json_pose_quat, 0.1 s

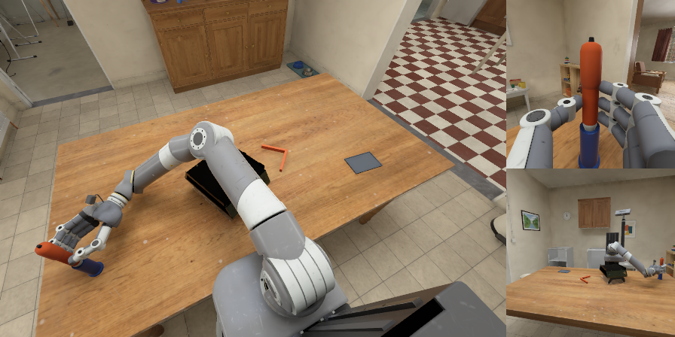R 398 531 143, -71 70 5, 70 71 -3, 22, tips 0 -24 176, 30 21 178, 0 21 178, -30 22 178. Base. Camera 9 125 776, 56 -26 -79, -42 -91 0
{"arm": {"position": [0.398, 0.531, 0.143], "rotation": [0.674, -0.272, -0.634, -0.262], "gripper": 0.022, "thumb": [0.000, -0.024, 0.176], "index": [0.030, 0.021, 0.178], "middle": [0.000, 0.021, 0.178], "ring": [-0.030, 0.022, 0.178]}, "base": [0.000, 0.000, 0.000]}

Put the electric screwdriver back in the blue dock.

{"arm": {"position": [0.398, 0.530, 0.141], "rotation": [0.673, -0.273, -0.635, -0.263], "gripper": 0.009}}
